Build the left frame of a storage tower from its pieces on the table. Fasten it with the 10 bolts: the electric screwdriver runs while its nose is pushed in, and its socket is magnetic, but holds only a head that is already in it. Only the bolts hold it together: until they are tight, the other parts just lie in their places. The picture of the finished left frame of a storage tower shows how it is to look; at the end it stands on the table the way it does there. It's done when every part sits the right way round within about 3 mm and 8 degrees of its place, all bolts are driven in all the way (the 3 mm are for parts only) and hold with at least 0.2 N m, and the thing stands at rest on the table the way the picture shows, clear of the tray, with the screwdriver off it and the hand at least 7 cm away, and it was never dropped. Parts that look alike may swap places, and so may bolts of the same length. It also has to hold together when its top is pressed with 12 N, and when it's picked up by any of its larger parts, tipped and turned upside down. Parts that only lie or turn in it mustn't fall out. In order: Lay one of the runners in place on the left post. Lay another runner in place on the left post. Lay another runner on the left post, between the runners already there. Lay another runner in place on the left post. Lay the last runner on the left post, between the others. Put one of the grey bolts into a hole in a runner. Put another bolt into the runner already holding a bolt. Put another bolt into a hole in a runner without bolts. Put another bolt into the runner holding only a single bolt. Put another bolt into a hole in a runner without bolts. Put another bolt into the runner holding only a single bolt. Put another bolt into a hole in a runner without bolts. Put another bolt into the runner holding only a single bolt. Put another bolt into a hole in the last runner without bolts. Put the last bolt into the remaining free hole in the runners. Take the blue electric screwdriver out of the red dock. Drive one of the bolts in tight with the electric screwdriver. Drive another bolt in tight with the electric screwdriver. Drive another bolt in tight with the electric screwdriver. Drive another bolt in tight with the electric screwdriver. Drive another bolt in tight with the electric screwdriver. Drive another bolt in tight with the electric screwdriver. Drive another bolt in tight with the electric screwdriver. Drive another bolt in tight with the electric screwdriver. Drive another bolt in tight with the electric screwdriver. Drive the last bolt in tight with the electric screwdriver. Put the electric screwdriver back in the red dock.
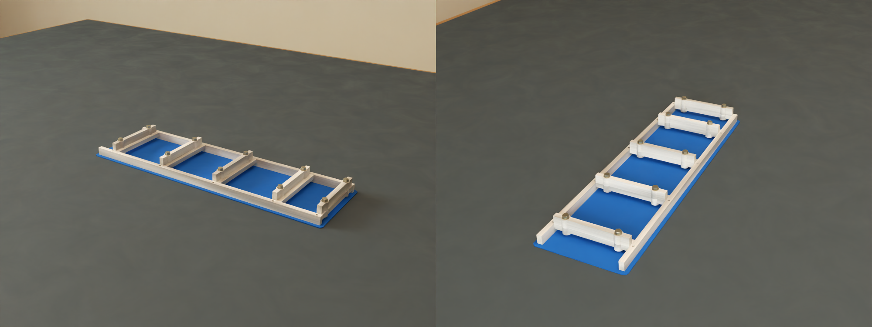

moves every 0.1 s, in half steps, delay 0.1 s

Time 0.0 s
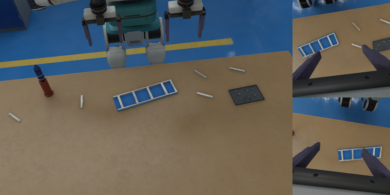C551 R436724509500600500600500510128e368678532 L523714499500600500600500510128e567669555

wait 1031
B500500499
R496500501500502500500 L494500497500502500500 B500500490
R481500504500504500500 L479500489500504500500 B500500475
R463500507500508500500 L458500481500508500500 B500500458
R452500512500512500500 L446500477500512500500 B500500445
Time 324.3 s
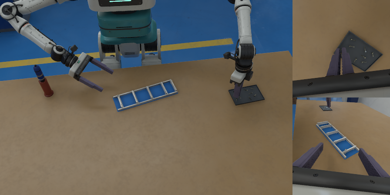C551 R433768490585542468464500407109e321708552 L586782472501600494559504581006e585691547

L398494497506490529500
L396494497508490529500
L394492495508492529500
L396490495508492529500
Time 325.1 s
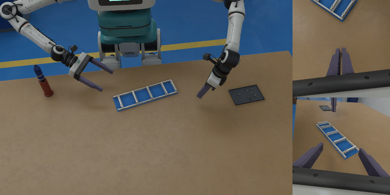C551 R433768490585542468464500407109e321708552 L540778471460591504542514590006e581693537

L398492491511492528500e480514469
L400492492511492528500
L401492490513492528500
L402494492513492528500
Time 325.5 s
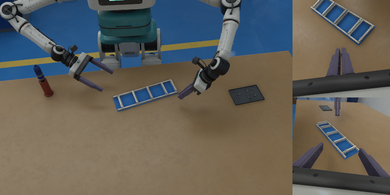C551 R433768490585542468464500407109e321708552 L517777469441580509534514593006e576696530

L400492495513494528500e473526470
L398494495513494528500
L396498495515494528500
L396498495515494528500
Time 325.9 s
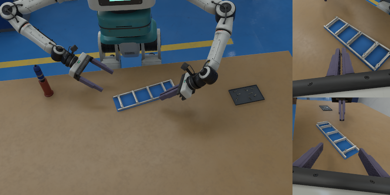C551 R433768490585542468464500407109e321708552 L494775468425565514527510596006e569703523

L400498493515494526500e459538471
L400498493515494526500
L400496493515496526500
L404494494513496526500
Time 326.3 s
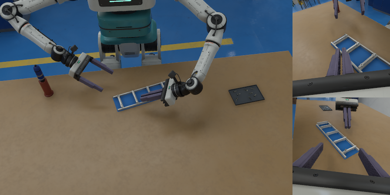C551 R433768490585542468464500407109e321708552 L471775467413547518522503598006e559712516

L410494495513496524500
L428500495512496520500
L452506496508498513500e459526489
L474514499503498508500
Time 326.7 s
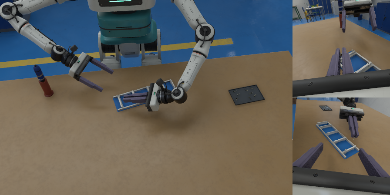C551 R433768490585542468464500407109e321708552 L451774466406527520519496598006e545724512

L490520501
L498520502
L500516502
L500512502
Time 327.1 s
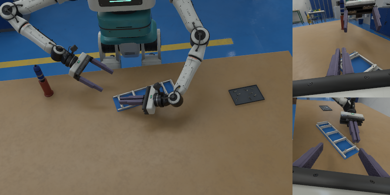C551 R433768490585542468464500407109e321708552 L448778466405525519519496598006e543727512

L500508502
L498504502
L496504501
L498504500
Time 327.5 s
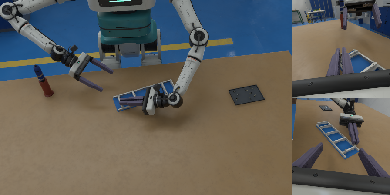C551 R433768490585542468464500407109e321708552 L448779467405525519519496598006e542727512

L500502498
hold
L500500500
hold
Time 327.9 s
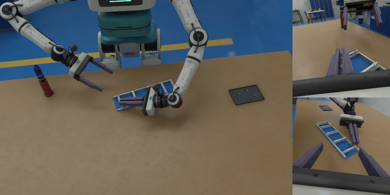C551 R433768490585542468464500407109e321708552 L448780466405525519519496598006e542727512

L498502500
hold
hold
L500500498
